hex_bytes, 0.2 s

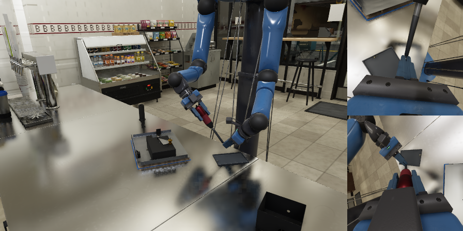R 136 396 1053, 60 73 -32, -79 47 -39, 36. L 244 535 1019, -45 73 52, 56 -22 80, 1. Base. Camera 597, -1 35 94, 100 3 0

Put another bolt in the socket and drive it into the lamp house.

8008048047EF7F1839FED800800800800800800FFF800800800
